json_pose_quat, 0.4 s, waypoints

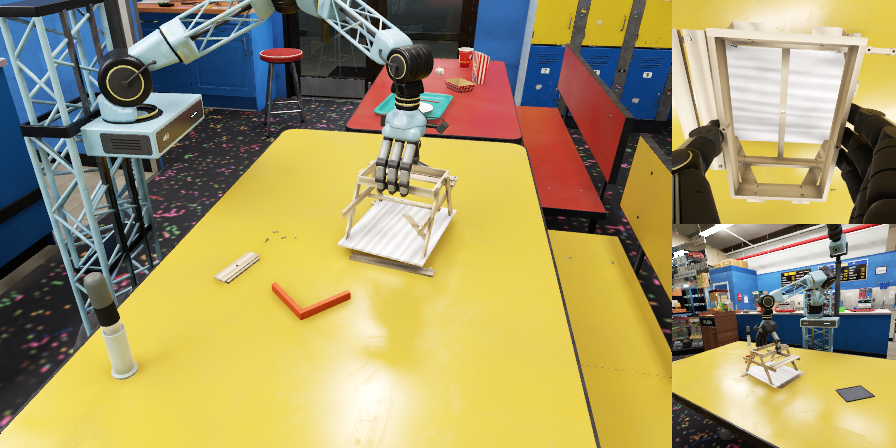R 823 -96 184, 0 0 -100, -32 -95 0, 128, tips 0 -79 177, 30 73 179, 0 73 178, -30 73 178. Base. Camera 825 -1326 729, -12 86 -49, 99 14 -1
{"arm": {"position": [0.823, -0.096, 0.184], "rotation": [0.002, -0.987, 0.161, 0.001], "gripper": 0.128, "thumb": [0.000, -0.079, 0.177], "index": [0.030, 0.073, 0.179], "middle": [0.000, 0.073, 0.178], "ring": [-0.030, 0.073, 0.178]}, "base": [0.000, 0.000, 0.000]}

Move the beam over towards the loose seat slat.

{"arm": {"position": [0.822, -0.096, 0.183], "rotation": [0.002, -0.987, 0.163, 0.000], "gripper": 0.113, "thumb": [0.000, -0.068, 0.179], "index": [0.030, 0.067, 0.180], "middle": [0.000, 0.067, 0.179], "ring": [-0.030, 0.067, 0.179]}}
